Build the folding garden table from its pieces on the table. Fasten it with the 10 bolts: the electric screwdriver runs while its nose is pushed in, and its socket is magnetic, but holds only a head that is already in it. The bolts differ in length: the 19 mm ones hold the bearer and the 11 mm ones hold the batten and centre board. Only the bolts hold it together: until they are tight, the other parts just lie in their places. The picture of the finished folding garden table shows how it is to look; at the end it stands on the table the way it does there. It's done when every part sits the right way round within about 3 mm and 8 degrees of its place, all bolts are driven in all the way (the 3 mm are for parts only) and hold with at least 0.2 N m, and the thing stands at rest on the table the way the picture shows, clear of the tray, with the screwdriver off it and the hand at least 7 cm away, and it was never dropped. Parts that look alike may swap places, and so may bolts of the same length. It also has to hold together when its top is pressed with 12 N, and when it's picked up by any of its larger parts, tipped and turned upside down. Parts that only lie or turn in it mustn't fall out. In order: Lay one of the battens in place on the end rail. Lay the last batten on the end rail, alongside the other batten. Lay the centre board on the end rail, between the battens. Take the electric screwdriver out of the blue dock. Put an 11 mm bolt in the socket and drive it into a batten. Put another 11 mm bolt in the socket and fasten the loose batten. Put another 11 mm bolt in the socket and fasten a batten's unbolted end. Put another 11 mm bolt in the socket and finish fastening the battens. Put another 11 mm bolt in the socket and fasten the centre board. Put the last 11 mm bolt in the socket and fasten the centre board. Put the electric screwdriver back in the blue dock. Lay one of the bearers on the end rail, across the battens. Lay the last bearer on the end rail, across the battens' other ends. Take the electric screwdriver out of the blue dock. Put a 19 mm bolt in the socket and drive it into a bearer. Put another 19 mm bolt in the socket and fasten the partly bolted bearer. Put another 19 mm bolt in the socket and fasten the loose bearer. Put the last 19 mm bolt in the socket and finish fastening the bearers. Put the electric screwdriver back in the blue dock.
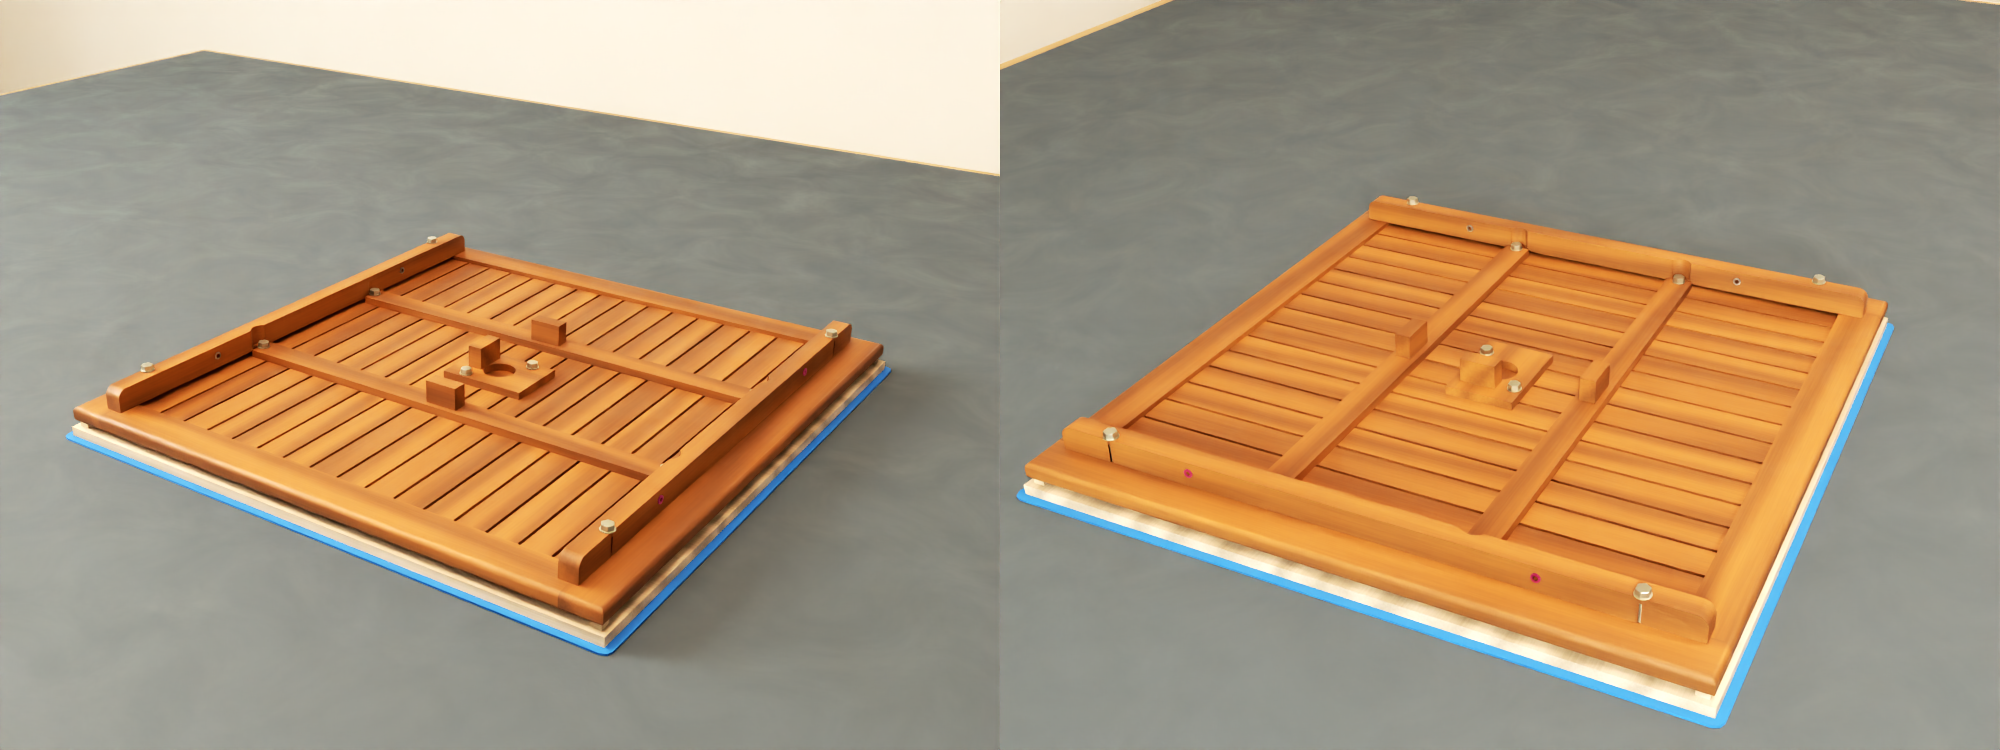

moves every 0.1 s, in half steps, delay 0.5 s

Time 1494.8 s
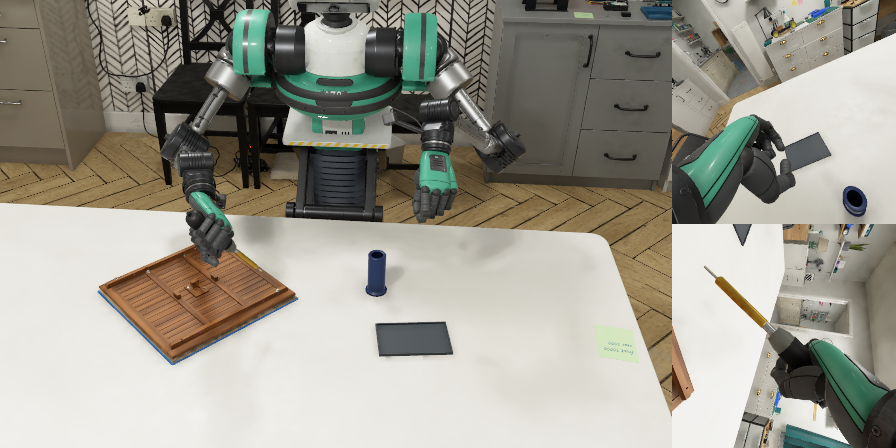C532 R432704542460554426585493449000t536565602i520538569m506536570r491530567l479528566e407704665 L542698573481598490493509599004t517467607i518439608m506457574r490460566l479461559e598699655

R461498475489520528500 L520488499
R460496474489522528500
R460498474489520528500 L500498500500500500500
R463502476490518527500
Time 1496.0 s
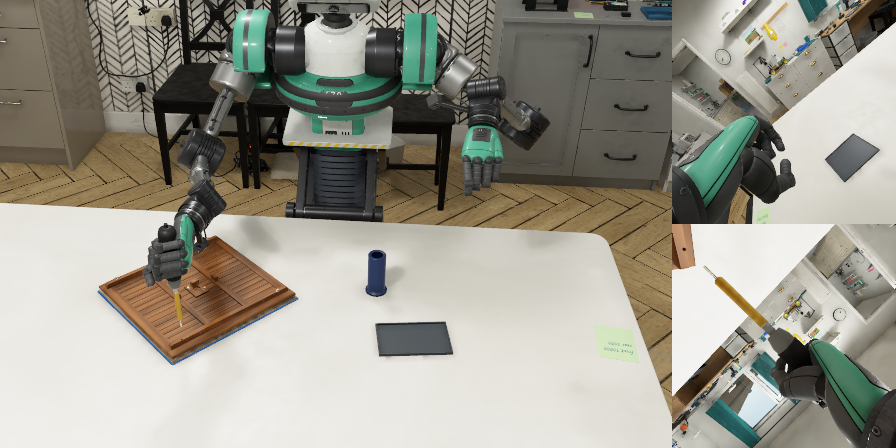C532 R408699529417501444555519419000t536565602i520538569m506536570r491530567l479528566e419704656 L563684569495596473518528594004t517467607i518439608m506457574r490460566l479461559e611690664

hold
R502498501499500497500
Rm500507482
hold
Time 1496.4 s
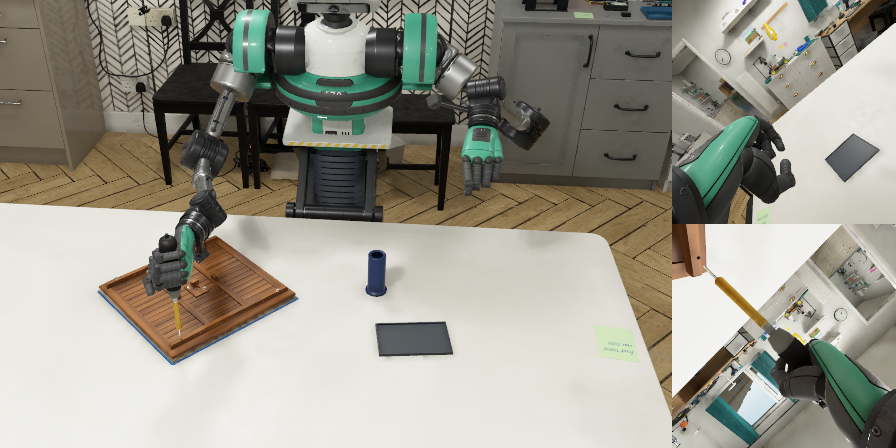C532 R408704528417500444555519419000t536565602i520538569m505536570r491530567l479528566e420705657 L563684569495596473518528594004t517467607i518439608m506457574r490460566l479461559e611690664

Rl498512481
hold
hold
hold
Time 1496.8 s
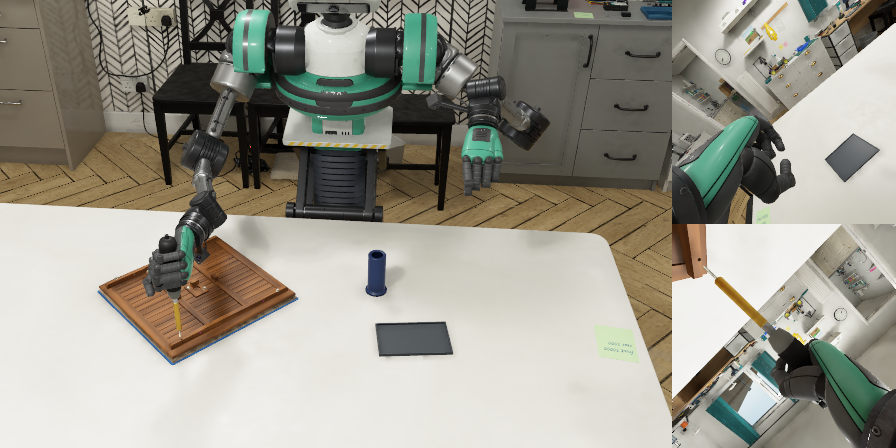C532 R408704528417500444555518418000t536565602i520538569m505536570r491530567l479528566e420705657 L563684569495596473518528594004t517467607i518439608m506457574r490460566l479461559e611690664

hold
hold
Ri502508486
hold
hold
hold
hold
Ri501508487m501507482
hold
Rl498513482
hold
Rm500507482
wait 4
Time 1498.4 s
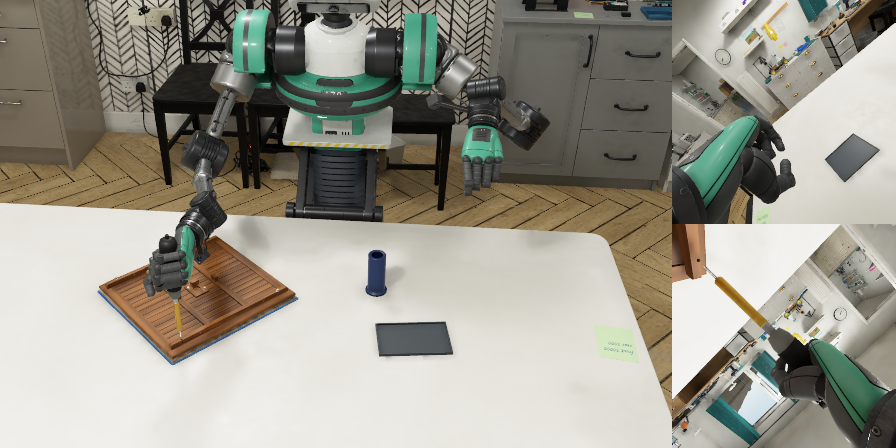C532 R408704528417500444555518418000t536565602i520538569m506536570r491530567l479528566e420705657 L563684569495596473518528594004t517467607i518439608m506457574r490460566l479461559e611690664

hold
R500500500i500508487
R500502500
R500504500
R502504501
hold
R501500503m499507482
R499500502
R499500502l499513482
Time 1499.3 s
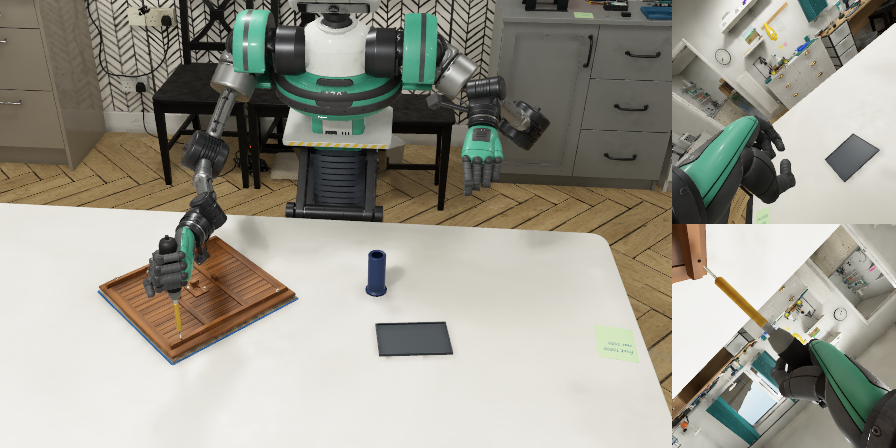C532 R408704528417500444555518418000t536565602i520538569m506536570r491530567l479528566e420705657 L563684569495596473518528594004t517467607i518439608m506457574r490460566l479461559e611690664

R502500501i501508487
R502500501
Rm500507482
R500500500l498512482
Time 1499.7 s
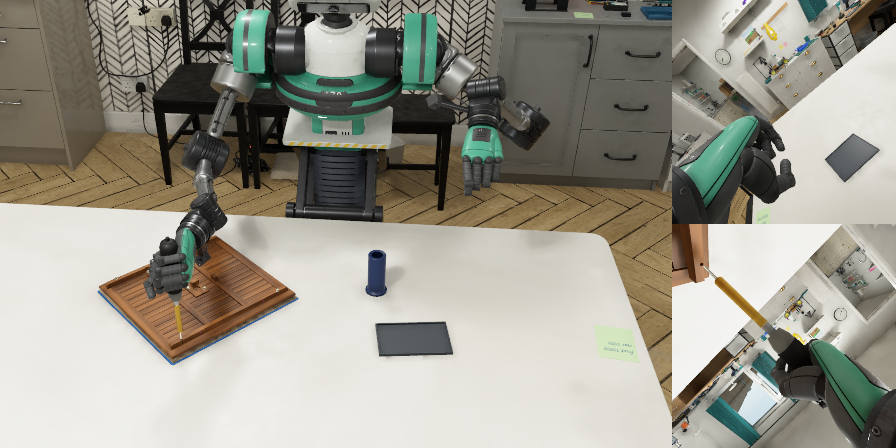C532 R408705528417500444555518418000t536565602i520538569m505536570r491530567l479528566e421705657 L563684569495596473518528594004t517467607i518439608m506457574r490460566l479461559e611690664

Rr498513484
R502500501
hold
hold
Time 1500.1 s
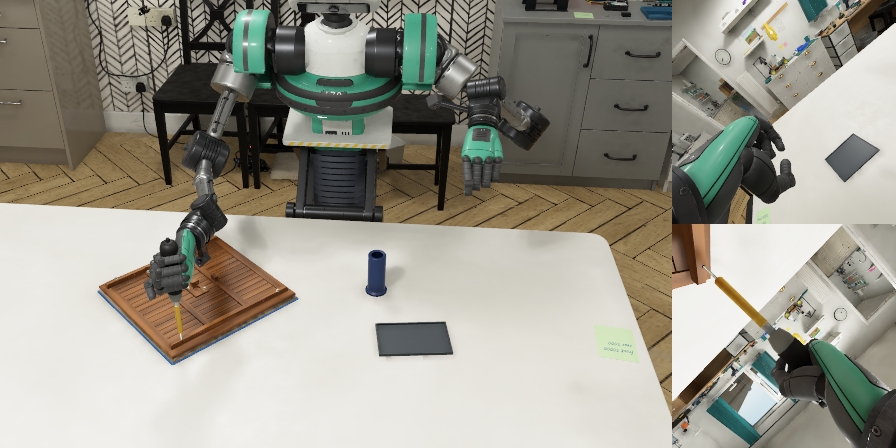C532 R408706528417500444555518418000t536565602i520538569m505536570r491530567l479528566e421706657 L563684569495596473518528594004t517467607i518439608m506457574r490460566l479461559e611690664

hold
hold
hold
Ri502508487
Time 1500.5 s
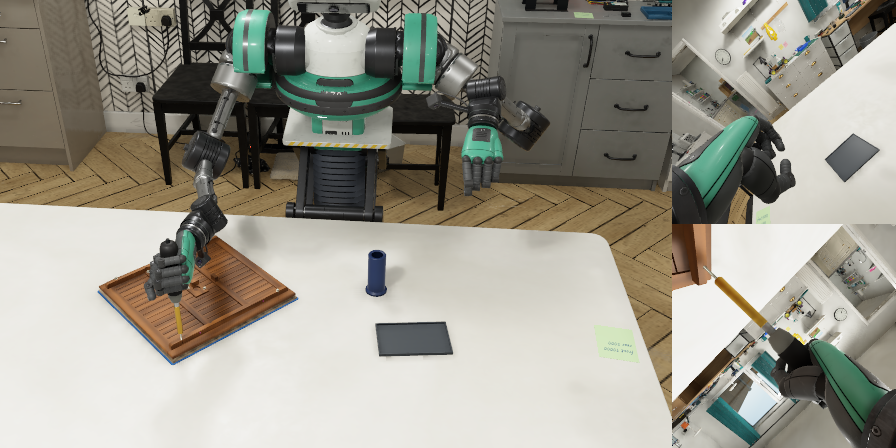C532 R408706528417500444555518418000t536565602i520538569m505536570r491530567l479528566e421706657 L563684569495596473518528594004t517467607i518439608m506457574r490460566l479461559e611690664

hold
Rm501507482r499513484
hold
R500498500501500498500
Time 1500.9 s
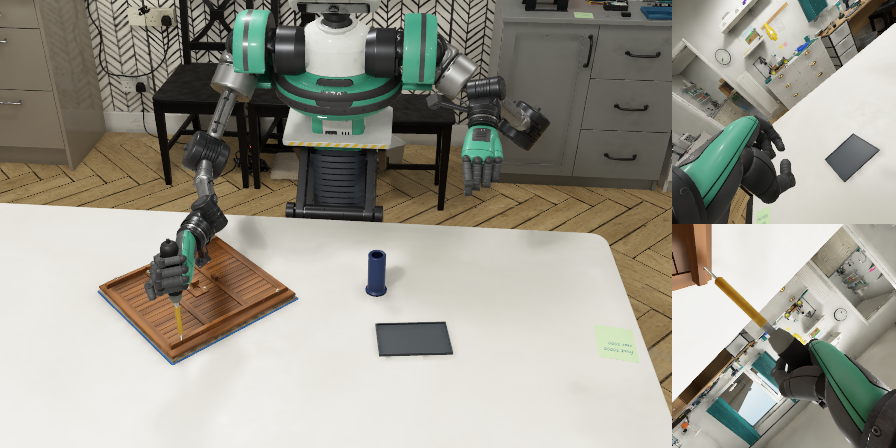C532 R408706528417500444555518418000t536565602i520538569m505536570r491530567l479528566e421706657 L563684569495596473518528594004t517467607i518439608m506457574r490460566l479461559e611690664

Ri501508487
Rm500507482
R502500501
R502504501
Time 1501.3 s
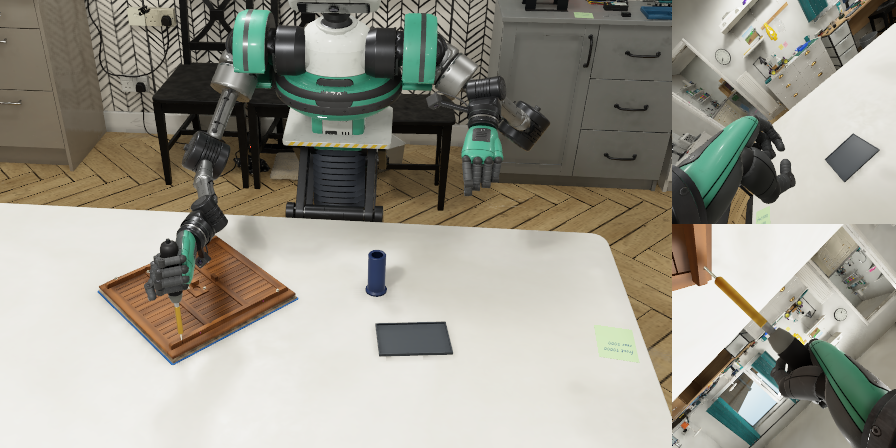C532 R408706528417500444555518418000t536565602i520538569m506536570r491530567l479528566e421706657 L563684569495596473518528594004t517467607i518439608m506457574r490460566l479461559e611690664

R501508503
R501510503
R500510500
R500510500
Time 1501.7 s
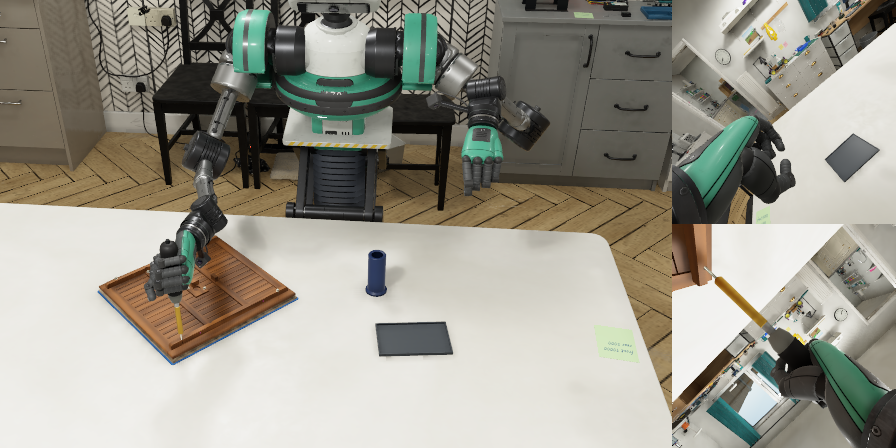C532 R408707528417501444555518419000t536565602i520538569m506536570r491530567l479528566e421706657 L563684569495596473518528594004t517467607i518439608m506457574r490460566l479461559e611690664

R500508500
R499510502i500508487
R500512500r498512484
R500512500m500507482
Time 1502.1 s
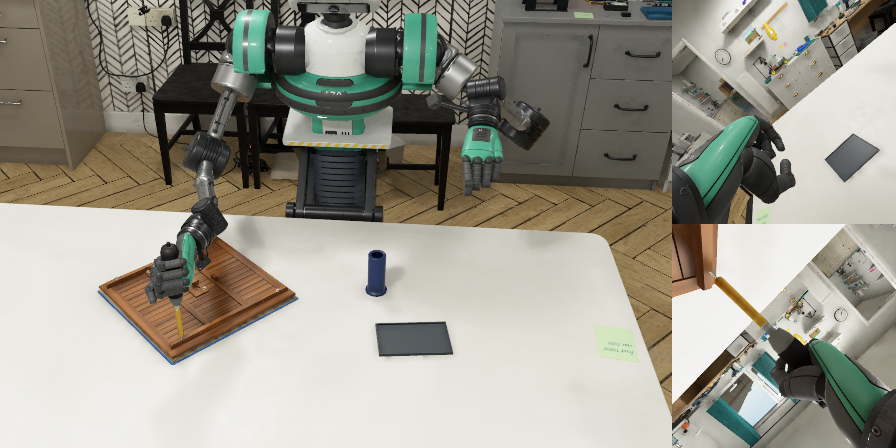C532 R408708528417500444555518419000t536565602i520538569m506536570r491530567l479528566e421706657 L563684569495596473518528594004t517467607i518439608m506457574r490460566l479461559e611690664

hold
R502510501
hold
R502508501
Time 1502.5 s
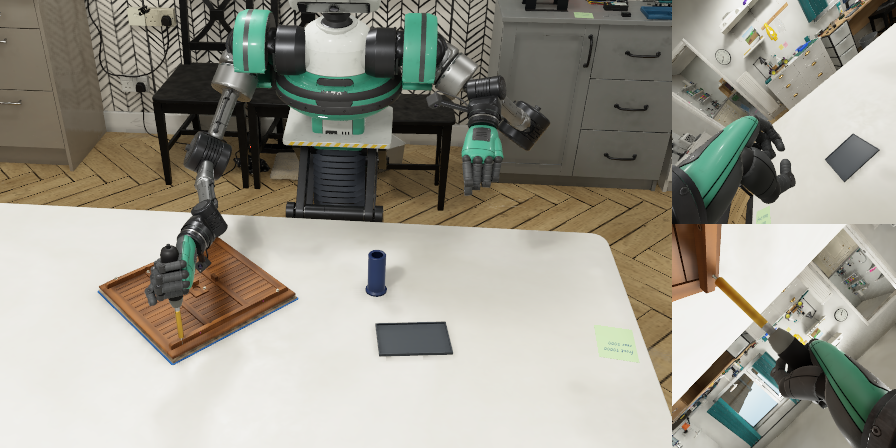C532 R408709528417501444555518419000t536565602i520538569m506536570r491530567l479528566e422706657 L563683570495596473518528594004t517467607i518439608m506457574r490460566l479461559e611690664

Ri501508487
hold
R501510503
hold
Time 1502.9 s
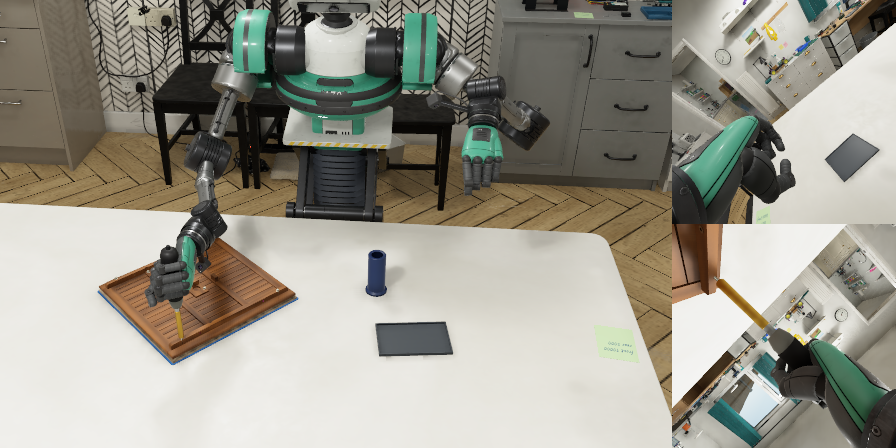C532 R408710528417501444555518419000t536565602i520538569m505536570r491530567l479528566e422706657 L563684570495596473518528594004t517467607i518439608m506457574r490460566l479461559e611690664

hold
hold
R500510500
Ri502508487
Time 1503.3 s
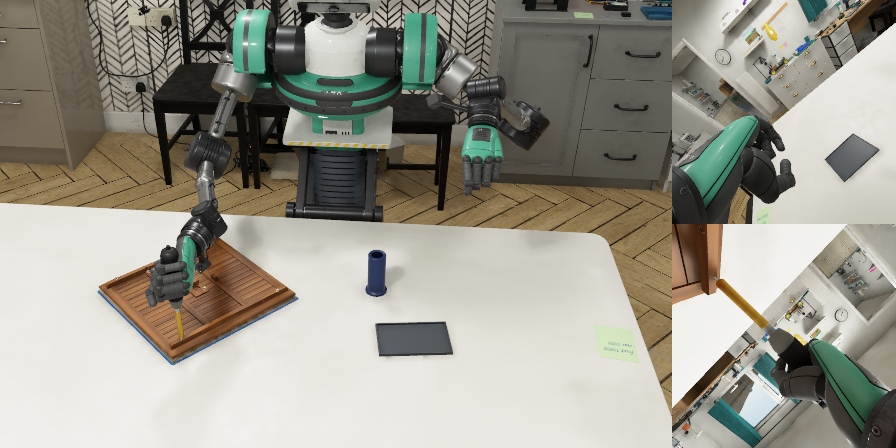C532 R408710528417501444555518419000t536565602i520538569m505536570r491530567l479528566e422706657 L563684570495596473518528594004t517467607i518439608m506457574r490460566l479461559e611690664

R502510501
hold
R502510501
hold
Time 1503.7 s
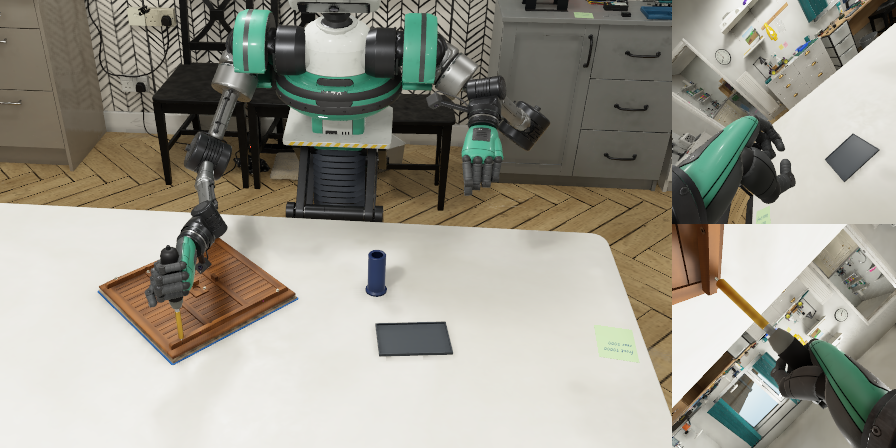C532 R408710528417501444555518419000t536565602i520538569m505536570r491530567l479528566e422706657 L563684570495596473518528594004t517467607i518439608m506457574r490460566l479461559e611690664

hold
hold
hold
Ri501508487
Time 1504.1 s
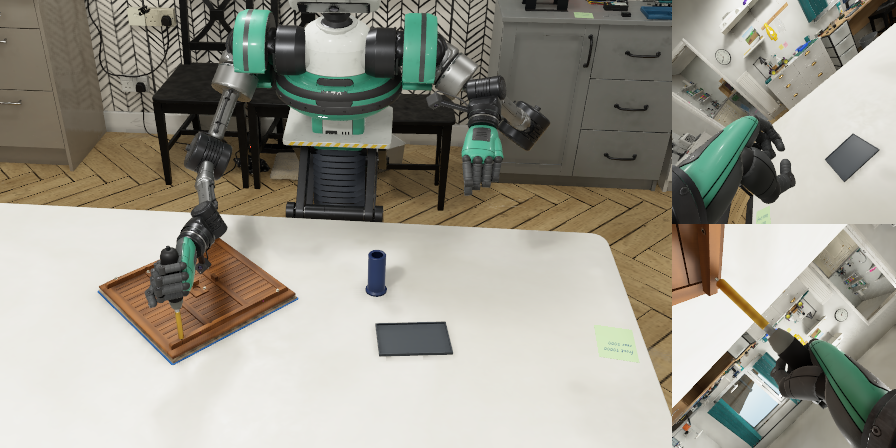C532 R408710528417501444555518419000t536565602i520538569m505536570r491530567l479528566e422706657 L563684570495596473518528594004t517467607i518439608m506457574r490460566l479461559e611690664

hold
hold
R502510501l498513483
hold
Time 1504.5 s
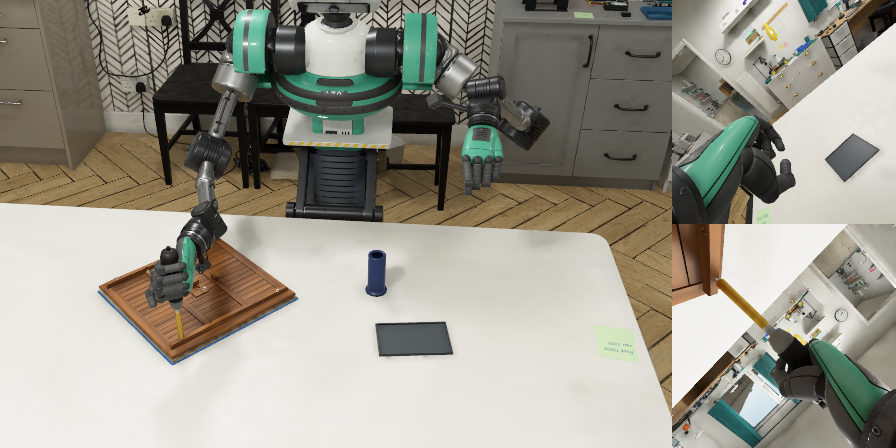C532 R408711528417501444555518419000t536565602i520538569m505536570r491530567l479528566e422706657 L563684570495596473518528594004t517467607i518439608m506457574r490460566l479461559e611690664

hold
R501510503
hold
Rl498512482
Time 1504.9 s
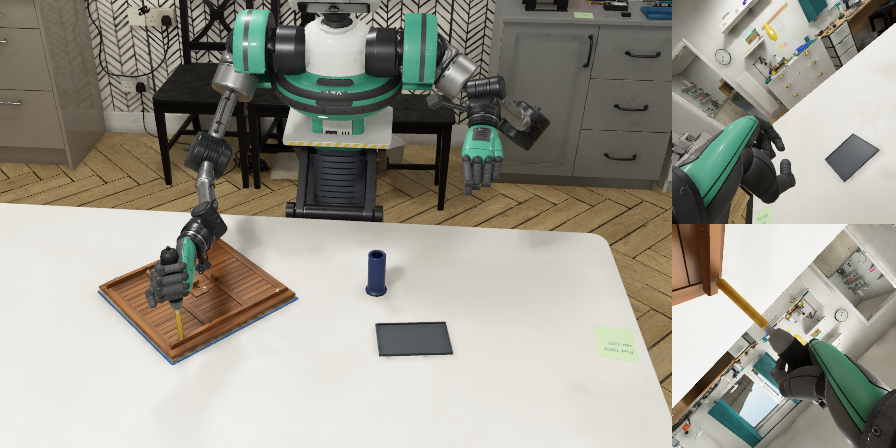C532 R408711528417501444555518419000t536565602i520538569m505536570r491530567l479528566e422706657 L563684570495596473518528594004t517467607i518439608m506457574r490460566l479461559e611690664

Rr499513483
Rt499506496
R502510501
hold
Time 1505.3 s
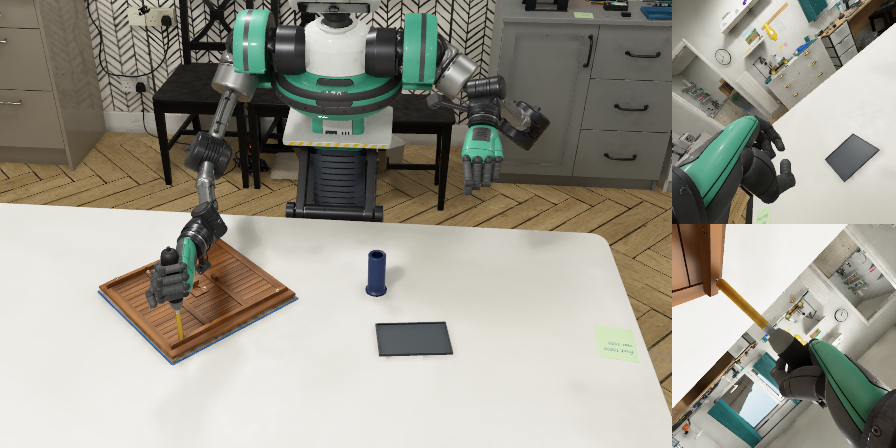C532 R408711528417501444555518419000t536565602i520538569m505536570r491530567l479529566e422706657 L563683570495596473518528594004t517467607i518439608m506457574r490460566l479461559e611690664

R502510501
hold
hold
R502512501
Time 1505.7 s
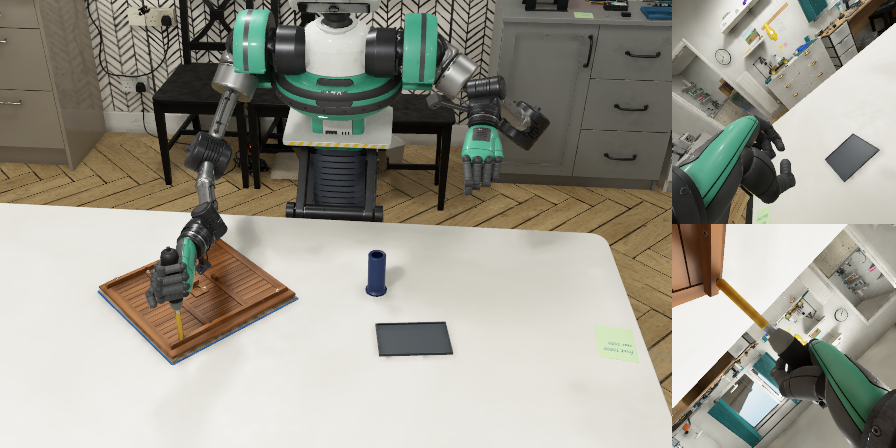C532 R408711528417501444555518419000t536565602i520538569m505536570r491530567l479528566e422706657 L563684570495596473518528594004t517467607i518439608m506457574r490460566l479461559e611690664

hold
Rl499512482
hold
R499510502i500508487
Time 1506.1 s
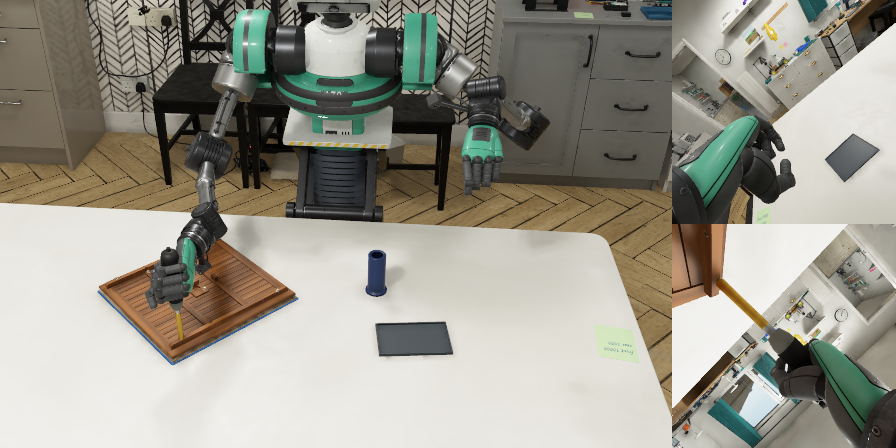C532 R408711528417501444555518419000t536565602i520538569m505536570r491530567l479528566e422706657 L563683570495596473518528594004t517467607i518439608m506457574r490460566l479461559e611690664

Rt498506496
hold
hold
R502510501
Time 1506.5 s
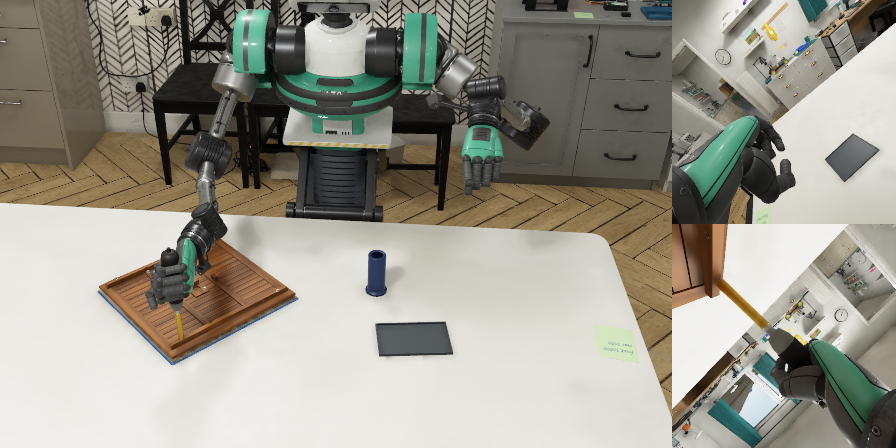C532 R408711528417501444555518419000t536565602i520538569m505536570r491530567l479529566e422706657 L563683570495596473518528594004t517467607i518439608m506457574r490460566l479461559e611690664

Rt498506497l498512481
Ri501508487
hold
hold
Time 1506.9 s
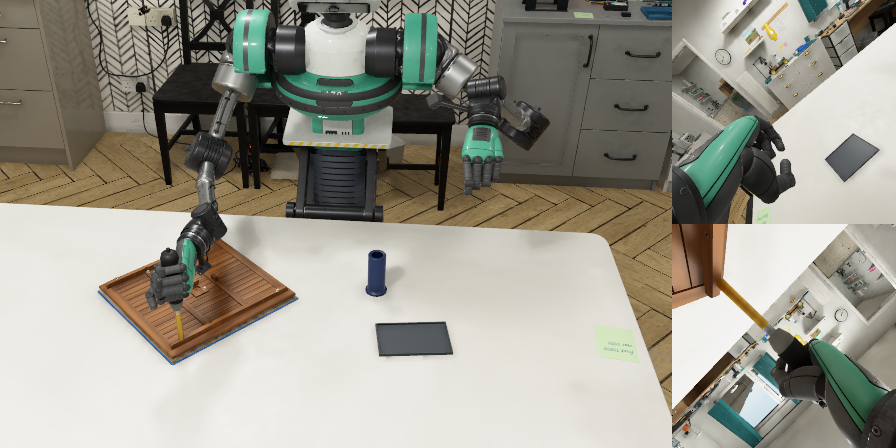C532 R408711528417501444555518419000t536566601i520538569m505536570r491530567l479529566e422706657 L563683570495596473518528594004t517467607i518439608m506457574r490460566l479461559e611690664

hold
Rr498512483
hold
hold
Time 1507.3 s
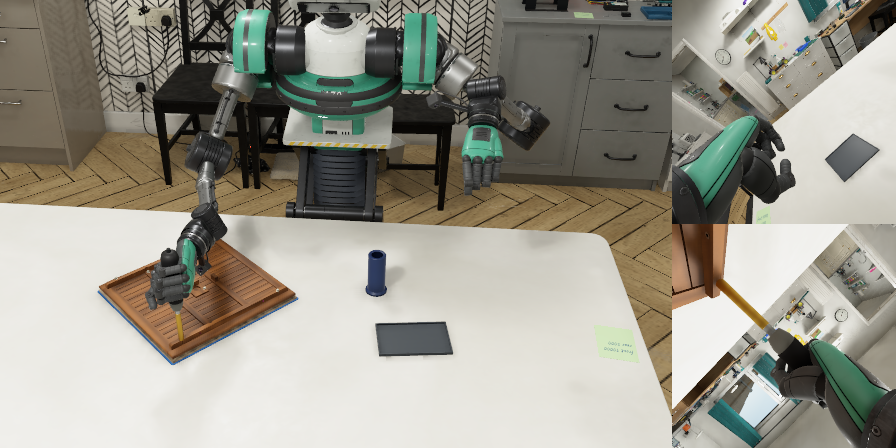C532 R408711528417501444555518419000t536565602i520538569m505536570r491530567l479528566e422706657 L563683570495596473518528594004t517467607i518439608m506457574r490460566l479461559e611690664

Rt498507496
Ri502508487
hold
hold
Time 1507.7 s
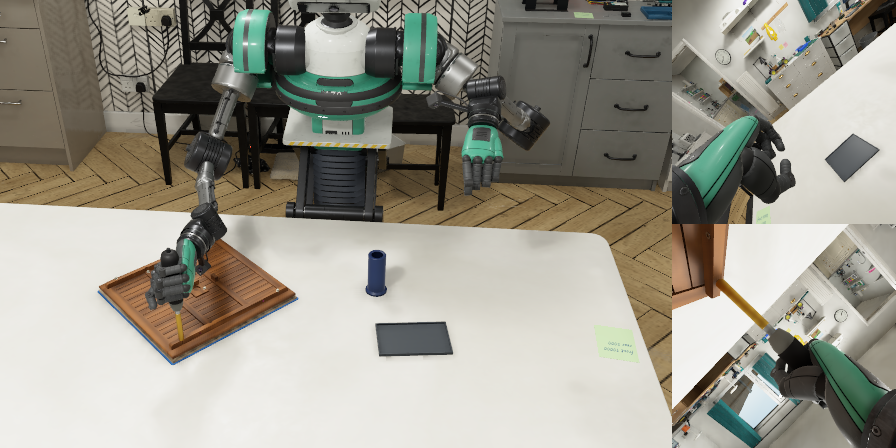C532 R408712528417501444556518419000t536565602i520538569m505536570r491530567l479528566e422706657 L563683570495596473518528594004t517467607i518439608m506457574r490460566l479461559e611690664

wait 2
Rt498507495
Rl499513481
hold
Rr499513483
R502506501i501508487
R502504501
R502496501
R501490503
R501482503
R502472501
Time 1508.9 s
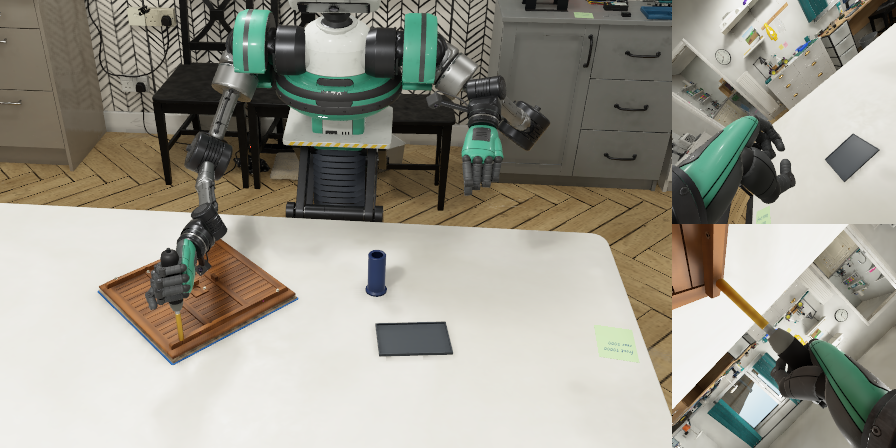C532 R408711528417501444555518419000t536565602i520538569m505536570r491530567l479528566e422706657 L563683570495596473518528594004t517467607i518439608m506457574r490460566l479461559e611690664

R502468501
R501482503
Rl498512482
hold
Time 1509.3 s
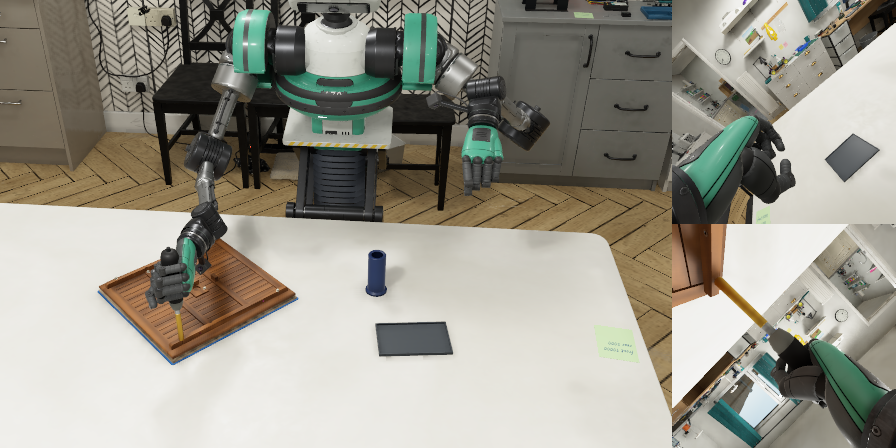C532 R408711528417501444555518419000t536565602i520538569m505536570r491530567l479528566e422706657 L563684569495596473518528594004t517467607i518439608m506457574r490460566l479461559e611690664

R500498500
hold
hold
Rt498506497
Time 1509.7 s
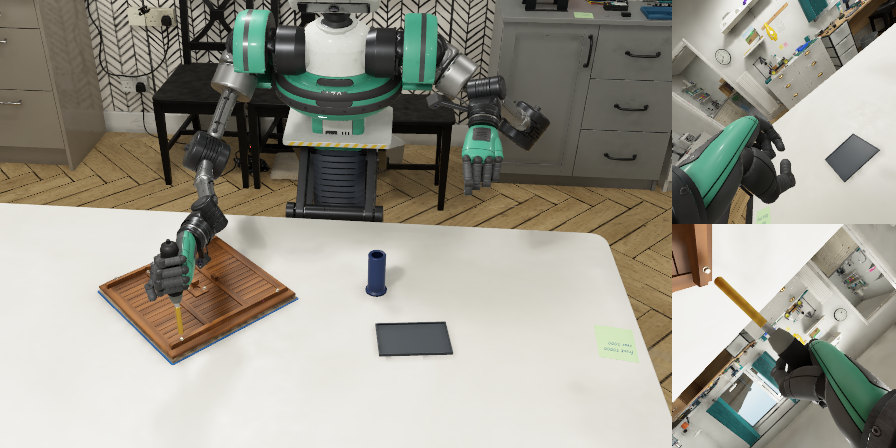C532 R408706528417500444555518418000t536565602i520538569m506536570r491530567l479528566e421706657 L563683570495596473518528594004t517467607i518439608m506457574r490460566l479461559e611690664

hold
hold
Rm499507482
Rt498507496i500508487
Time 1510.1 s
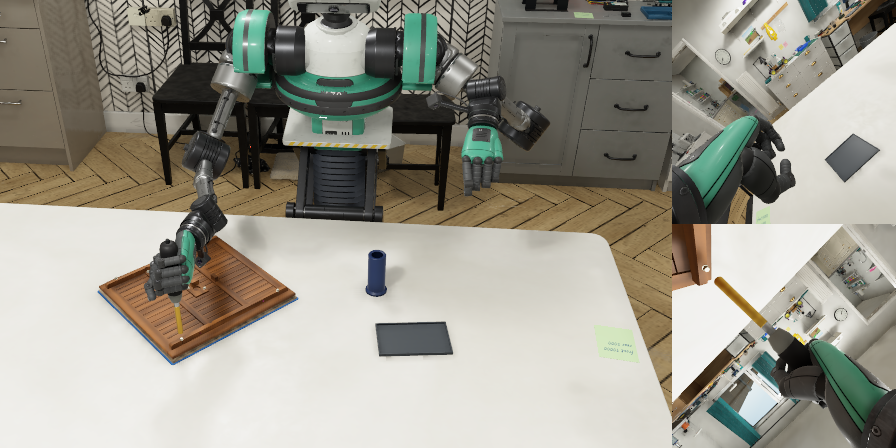C532 R408706528417501444555518418000t536565602i520538569m506536570r491530567l479528566e421706657 L563684569495596473518528594004t517467607i518439608m506457574r490460566l479461559e611690664

hold
hold
hold
Rm500507482
Rt498507495
Ri501508487
Rl498512481
hold
hold
hold
Rr498512484
Rm501507482
hold
hold
hold
Ri502508487
hold
Rm500507482
Rl499513481
hold
Rt498506497
Ri501508487
Rl498512481
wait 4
Rt498506496
hold
hold
Rr499512483
Rt498506496i500508487
hold
Rm499507482
hold
R500494500
R500488500
R507476504i501508487
R520466510501498498500m500507482
R541460517501496498500
R565460528501494498500
R584460535500494500500
R593460541500492500500r498512483
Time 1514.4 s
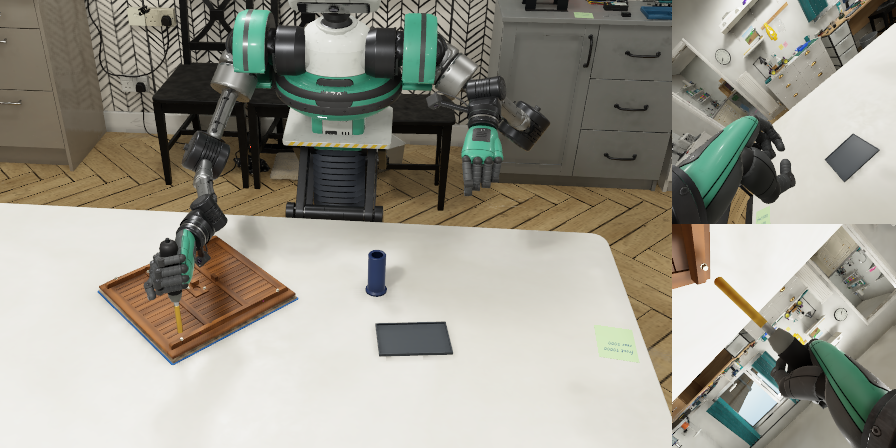C532 R408706528417501444555518418000t536565602i520538569m505536570r491530567l479528566e421705657 L563684569495596473518528594004t517467607i518439608m506457574r490460566l479461559e611690664

R594460542501492498500
R593460544501492498500
R596464543501492498500
R595468540500490500500m501507482
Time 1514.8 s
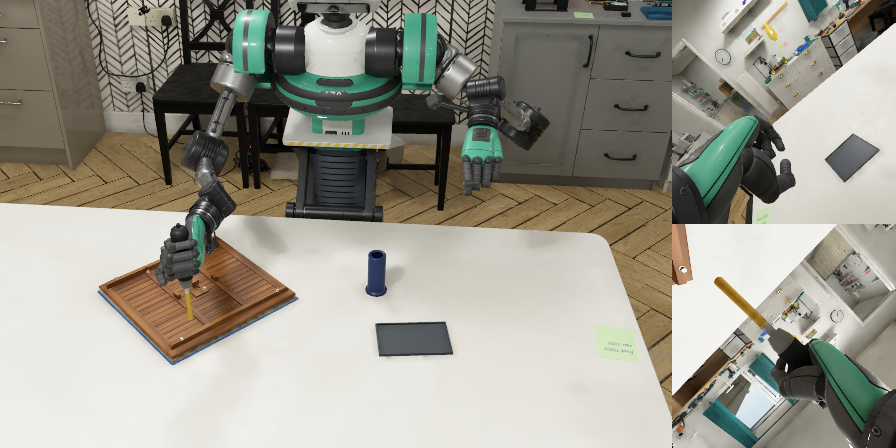C532 R415699531418501442557518420000t536565602i520538569m505536570r491530567l479528566e420706658 L563684569495596473518528594004t517467607i518439608m506457574r490460566l479461559e611690664

R596470539500490500500
R597472541501490498500i502508487e517496492
R600474544501488498500
R598474544501486498500e509488487
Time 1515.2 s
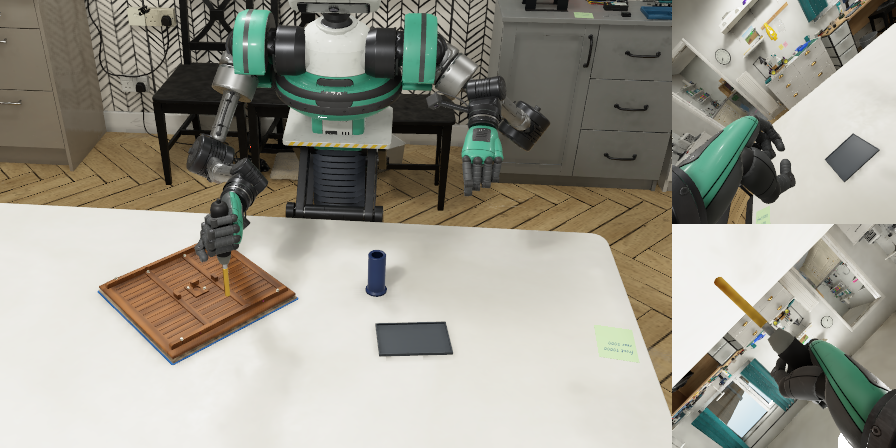C532 R432692538422501438561518423000t536565602i520538569m505536570r491530567l479528566e423709660 L563684569495596473518528594004t517467607i518439608m506457574r490460566l479461559e611690664

R598480544501484498500e506486483
R600484544501484498500i501508487m500507482e499476476
R603492543501484498500
R602496545501482498500e526496489
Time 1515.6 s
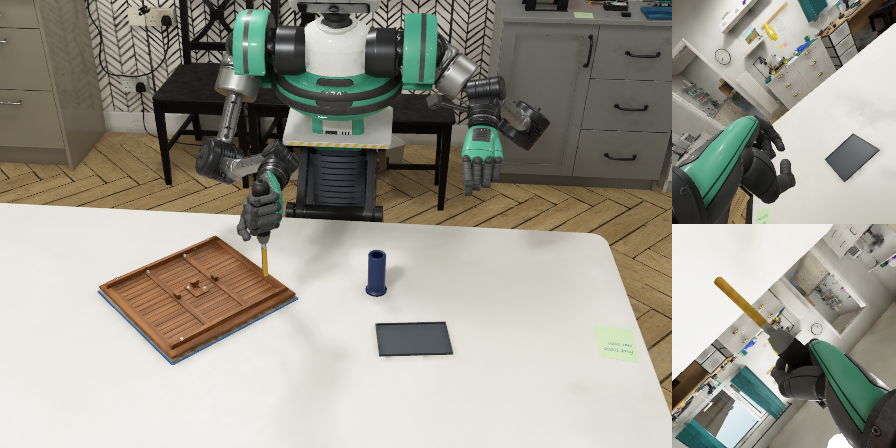C532 R454685547427501432567518428000t536565602i520538569m506536570r491530567l479528566e428711659 L563684569495596473518528594004t517467607i518439608m506457574r490460566l479461559e611690664

R601502546501482498500
R601502546501482498500
R598502544501480498500
R593504541501480498500
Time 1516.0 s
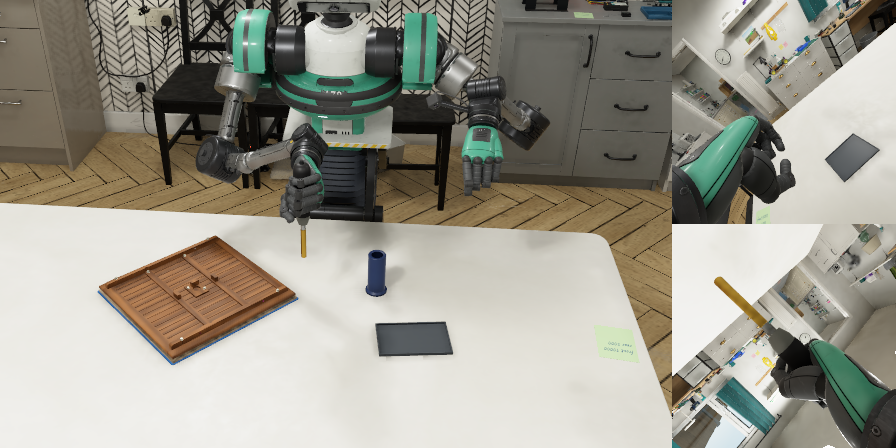C532 R474682556435501424574518436000t536565602i520538569m506536570r491530567l479528566e429708656 L563684569495596473518528594004t517467607i518439608m506457574r490460566l479461559e611690664

R580512535501482498500
R561522527501486498500
R537528517
R516524508500496500500
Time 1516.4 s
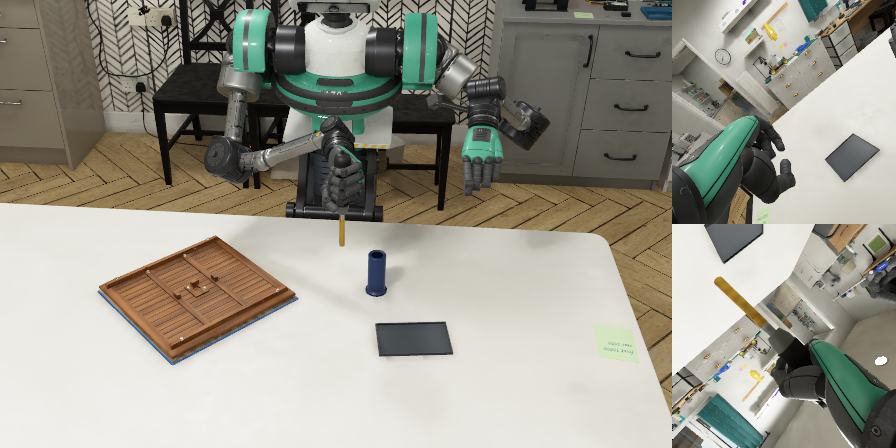C532 R495682565444501417582518445000t536565602i520538569m506536570r491530567l479528566e436708655 L563684569495596473518528594004t517467607i518439608m506457574r490460566l479461559e611690664

R503518502
Rt498505497i500508487
hold
R500498500503500499500m499507482r499513484
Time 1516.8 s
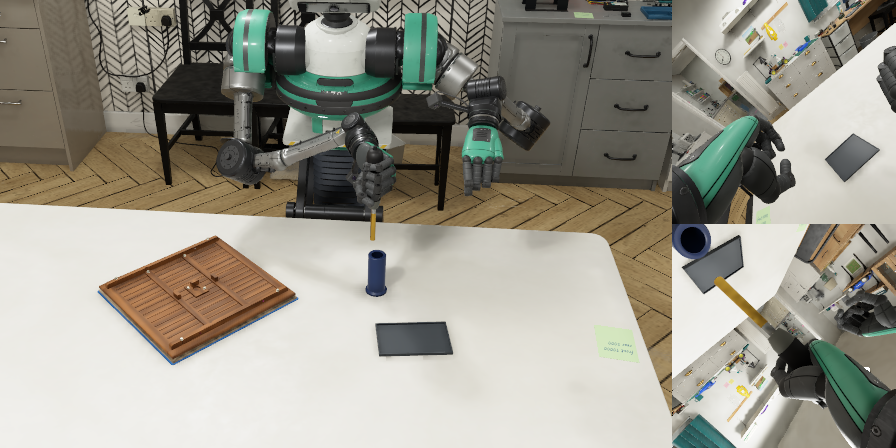C532 R512684572455501411588517456000t536565602i520538569m506536570r491530567l479528566e442710656 L563684569495596473518528594004t517467607i518439608m506457574r490460566l479461559e611690664

hold
hold
Rt498506497i501508487
hold
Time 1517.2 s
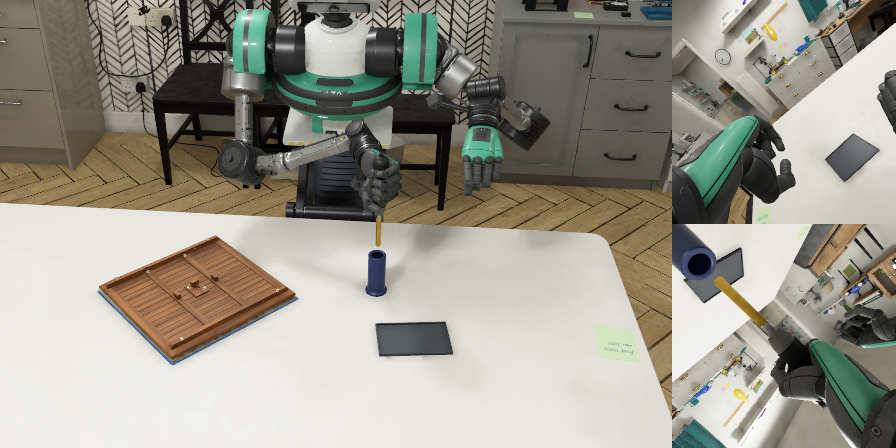C532 R514688572456501410589517457000t536565602i520538569m506536570r491530567l479528566e443711657 L563684569495596473518528594004t517467607i518439608m506457574r490460566l479461559e611690664

Rm500507482
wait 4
Rl498513482
hold
hold
hold
Rt498506496m501507482
hold
hold
Rr498512483
R500502500
R500508500m500507482
R499516502t498506496
R499526502
R500538500i502508487
R500548500
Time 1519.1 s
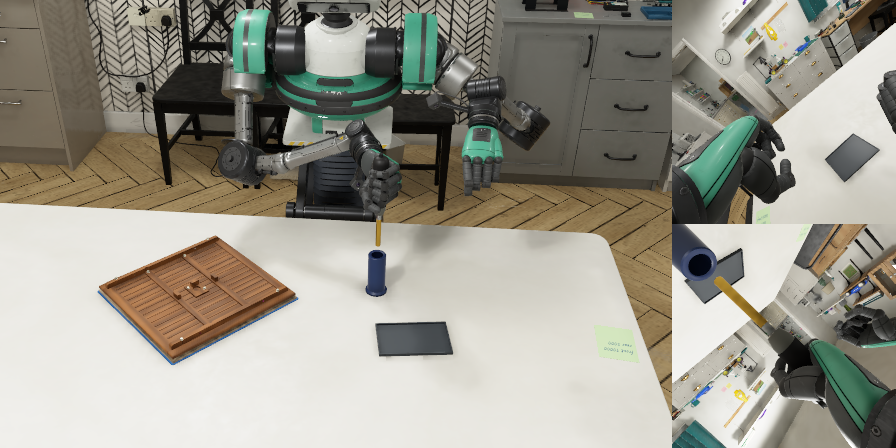C532 R514689572456501410589518457000t536565602i520538569m506536570r491530567l479528566e443711657 L563684569495596473518528594004t517467607i518439608m506457574r490460566l479461559e611690664

R502554501
R502558501i501508487e492510512
R502558501
R498552499
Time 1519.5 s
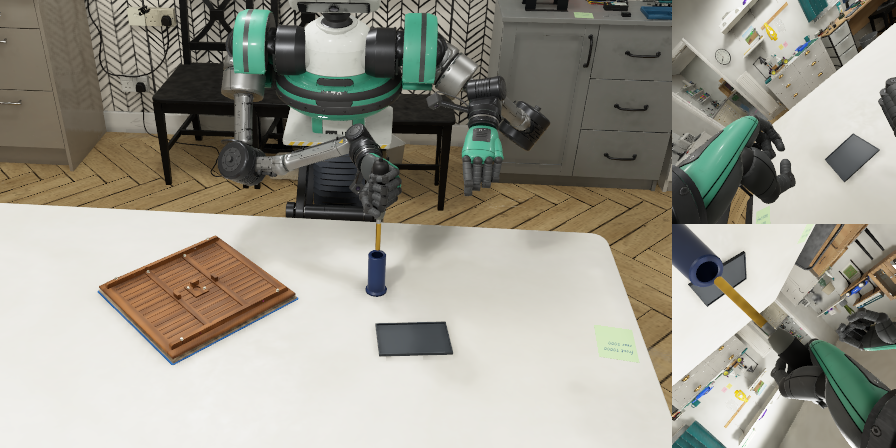C532 R514691572456501410589518457000t536565602i520538569m506536570r491530567l479528566e442712658 L563684569495596473518528594004t517467607i518439608m506457574r490460566l479461559e611690664

R497542501
R497530501
R499522502
R500516500
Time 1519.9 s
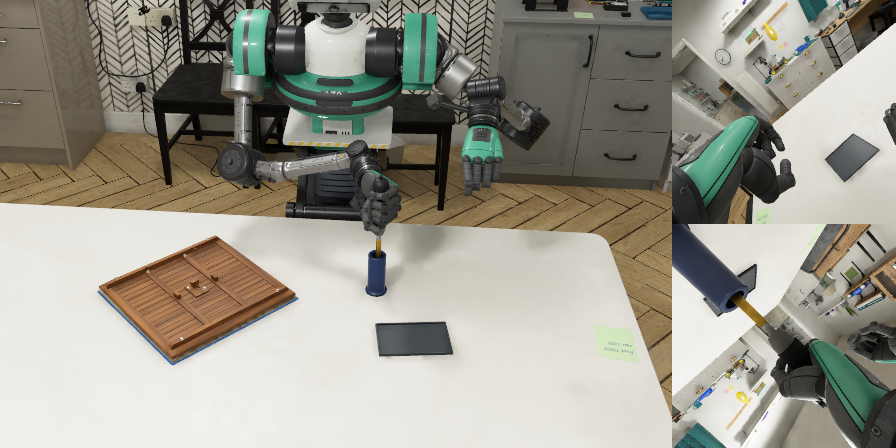C532 R514701572456501410589518457000t536565602i520538569m506536570r491530567l479528566e441714661 L563684569495596473518528594004t517467607i518439608m506457574r490460566l479461559e611690664

R502514501
R502510501
R501506503
R499502502m499507482
